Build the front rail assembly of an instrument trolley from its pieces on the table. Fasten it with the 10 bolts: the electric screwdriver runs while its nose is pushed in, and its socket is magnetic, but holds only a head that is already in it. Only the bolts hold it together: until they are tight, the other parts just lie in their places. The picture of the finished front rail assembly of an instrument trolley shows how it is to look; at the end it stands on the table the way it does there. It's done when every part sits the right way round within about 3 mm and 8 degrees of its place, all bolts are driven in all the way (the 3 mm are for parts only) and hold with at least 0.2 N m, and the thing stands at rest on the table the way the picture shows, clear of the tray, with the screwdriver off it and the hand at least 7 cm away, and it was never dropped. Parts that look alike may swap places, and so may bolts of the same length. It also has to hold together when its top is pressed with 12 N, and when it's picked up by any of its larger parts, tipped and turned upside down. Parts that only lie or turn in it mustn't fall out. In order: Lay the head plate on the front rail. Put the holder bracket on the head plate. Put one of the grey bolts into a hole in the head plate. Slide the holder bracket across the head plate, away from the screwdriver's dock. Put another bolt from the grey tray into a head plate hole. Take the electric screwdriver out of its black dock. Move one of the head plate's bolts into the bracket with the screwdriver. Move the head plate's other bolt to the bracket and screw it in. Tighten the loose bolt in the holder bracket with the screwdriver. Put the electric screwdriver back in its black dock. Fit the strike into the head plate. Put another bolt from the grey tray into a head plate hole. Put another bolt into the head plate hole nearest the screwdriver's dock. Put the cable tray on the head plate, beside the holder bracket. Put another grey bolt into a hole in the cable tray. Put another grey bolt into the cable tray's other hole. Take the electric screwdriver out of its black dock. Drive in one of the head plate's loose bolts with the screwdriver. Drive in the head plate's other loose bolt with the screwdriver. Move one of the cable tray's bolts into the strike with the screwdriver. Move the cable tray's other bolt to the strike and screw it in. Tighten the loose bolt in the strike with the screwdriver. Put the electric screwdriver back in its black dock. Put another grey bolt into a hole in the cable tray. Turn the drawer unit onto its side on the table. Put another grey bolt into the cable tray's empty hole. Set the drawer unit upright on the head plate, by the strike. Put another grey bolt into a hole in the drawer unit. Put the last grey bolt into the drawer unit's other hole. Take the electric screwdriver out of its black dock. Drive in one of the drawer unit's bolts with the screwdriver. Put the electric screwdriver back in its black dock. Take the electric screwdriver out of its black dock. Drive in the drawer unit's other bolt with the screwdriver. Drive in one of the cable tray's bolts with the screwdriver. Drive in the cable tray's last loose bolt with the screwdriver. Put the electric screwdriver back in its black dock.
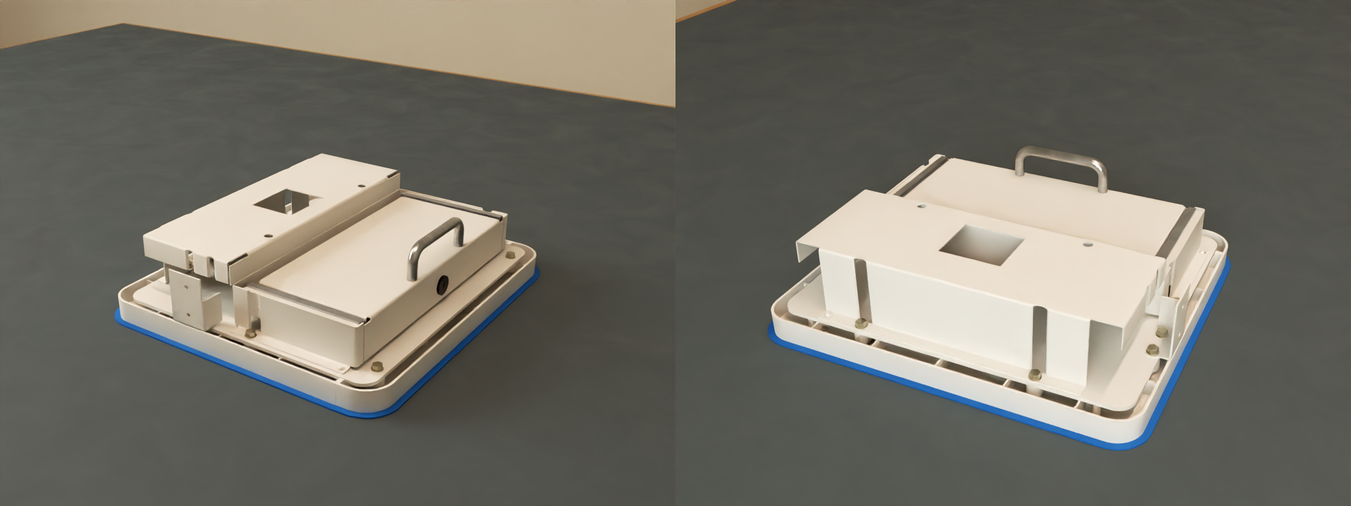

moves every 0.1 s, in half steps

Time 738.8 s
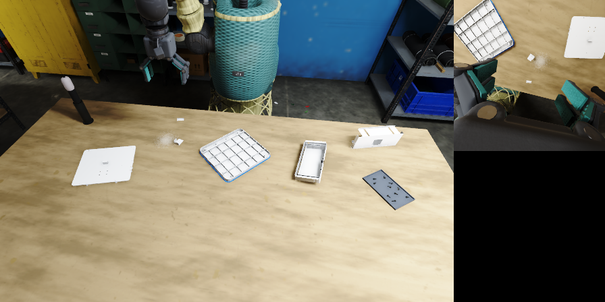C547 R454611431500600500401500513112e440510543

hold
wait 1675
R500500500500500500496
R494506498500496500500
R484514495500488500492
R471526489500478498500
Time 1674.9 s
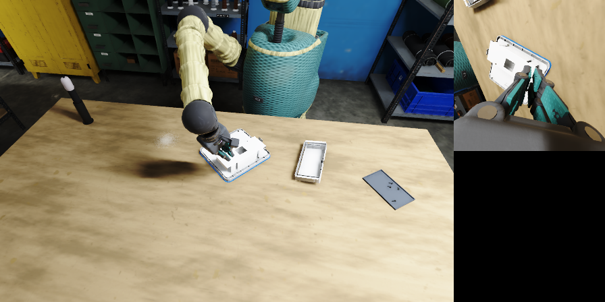C547 R504654385524592530434539436006e475585487

R544544498492506538500
R544542496490508536500
R546544498488508533500
R544548498486508533500e582478500
R538550498489506528500
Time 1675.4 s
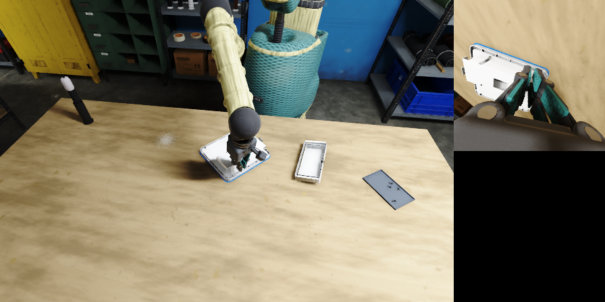C547 R516667385494598521421509439006e497577486

R522552499493504516500e533502490
R510546498498502508500e491514486
R504536498
R502522500e484512493
hold
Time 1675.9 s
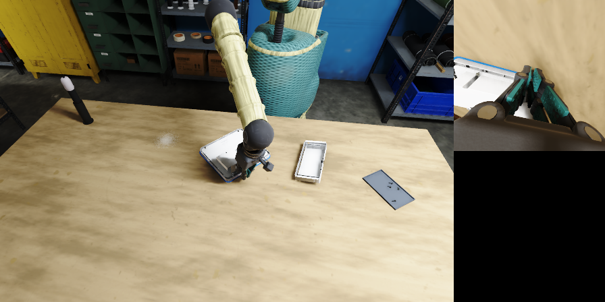C547 R519677384486597519420500440006e498580483

hold
hold
R500500500
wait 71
R498500502498500498500
R494504506494500496500
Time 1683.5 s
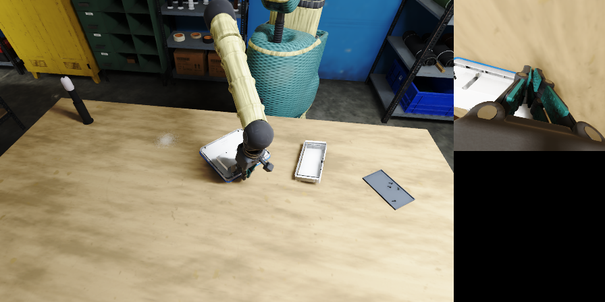C547 R519678385487597518420500440006e498580484

R492506506492500494500
R494506504494500496500
R498508502496500498500
hold
R500502502
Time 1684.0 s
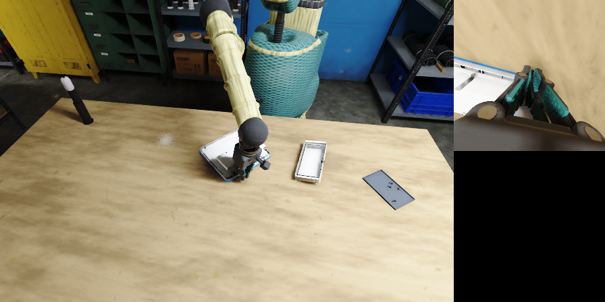C547 R518679385490599514420500440006e494578486

hold
hold
hold
R498500502
hold
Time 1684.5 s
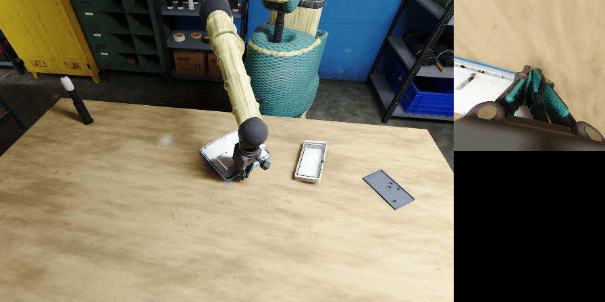C547 R518680386490599514420500440006e494578486

R498502502
hold
R500502500
hold
R500500500
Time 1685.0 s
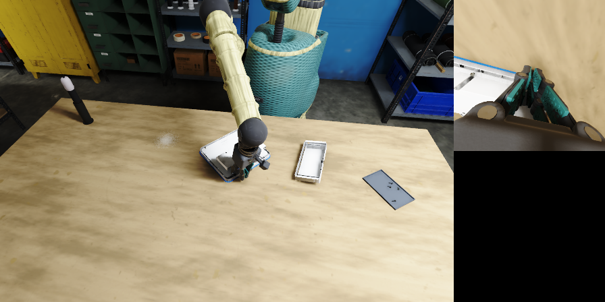C547 R518680386490599514420500440006e494578486

R500502500
hold
hold
hold
hold
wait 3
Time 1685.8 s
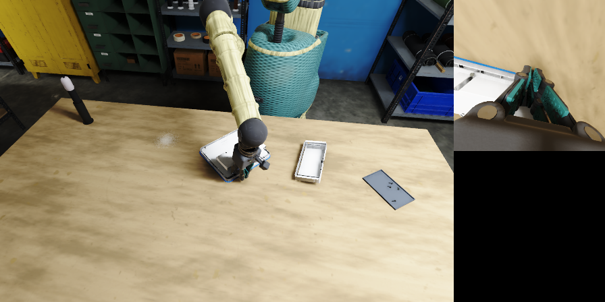C547 R518680386490599514420500440006e494578486

hold
hold
hold
hold
hold
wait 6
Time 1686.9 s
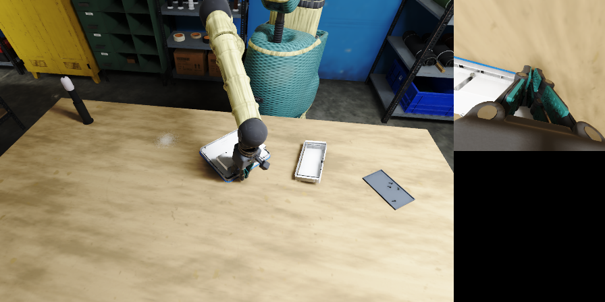C547 R518680386490599514420500440006e494578486

hold
hold
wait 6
R500500500498500498500
hold
R500500500496500498500
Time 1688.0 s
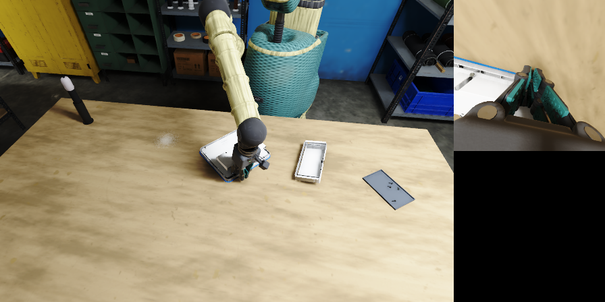C547 R518680386491599513420501440006e493578486

hold
R500500500
R502502500
hold
hold
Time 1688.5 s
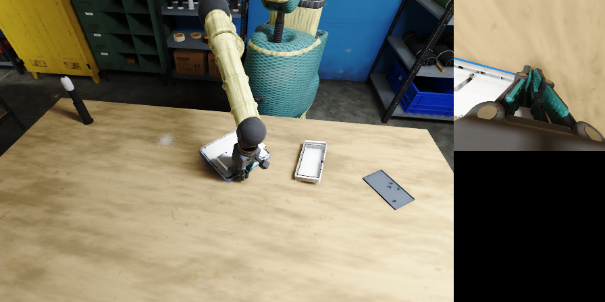C547 R518681386492599512420500440006e493578487

R502500502
hold
R500500502
R498500500500500498500
R498502498
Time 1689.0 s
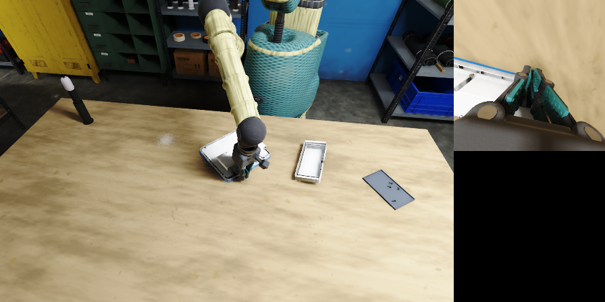C547 R518681386492599512420501440006e492577487

R500502498
R502502498
hold
R502504500
hold
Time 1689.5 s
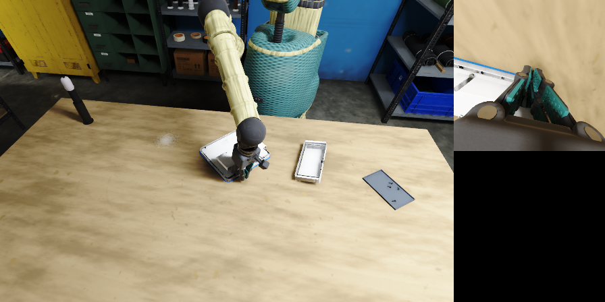C547 R518681386492599512420501440006e493578487

R502502500498500500514
R500502500498500500506
hold
R500504500
hold
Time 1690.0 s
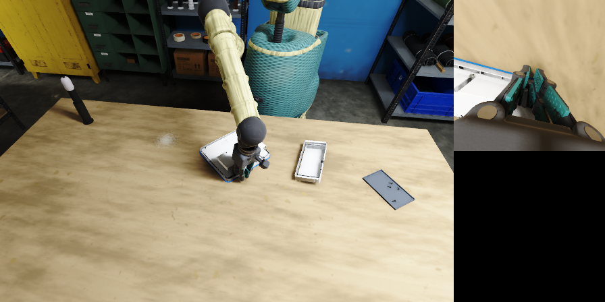C547 R518681386492599511420500440012e493577487

hold
hold
hold
hold
hold
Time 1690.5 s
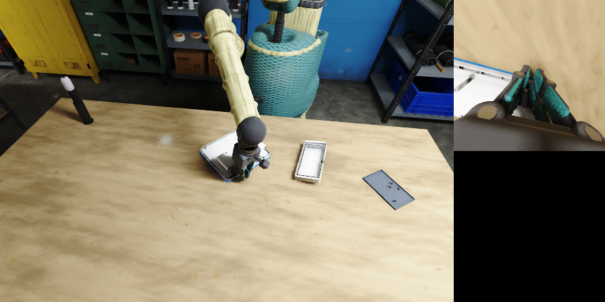C547 R518681386492599511420500440012e493577487

hold
hold
hold
hold
hold
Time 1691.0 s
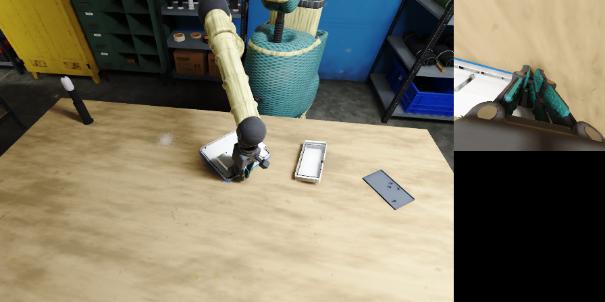C547 R518681386492599511420500440012e493577487

hold
hold
hold
hold
hold
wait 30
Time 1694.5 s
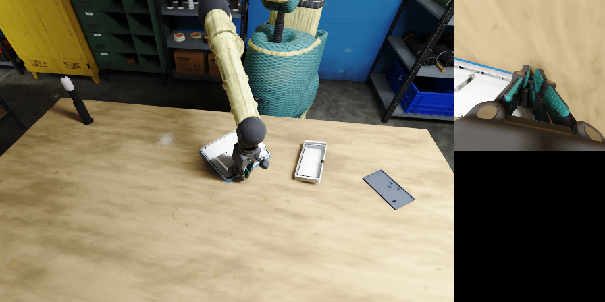C547 R518681386492599511420500440012e493577487

hold
hold
R500498500
R500488500
R500472502
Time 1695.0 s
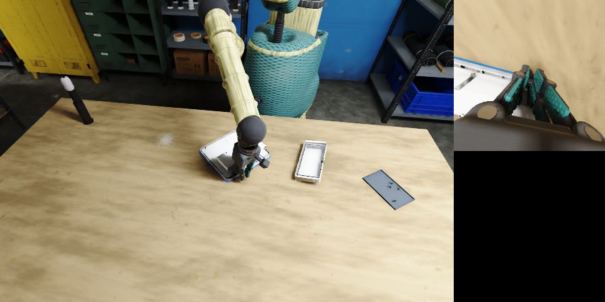C547 R518679386492599511420500440012e493577487

R500452502
R486440505500500500505
R461438516
R441436525
R435434529500498498500
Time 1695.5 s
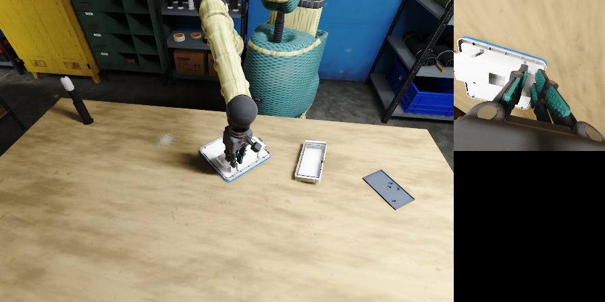C547 R509663390492599511420500440017e489571495

R430438531
R424448534500500500500e450478550
R418462538498500500505
R412474540
R410486542500500498507
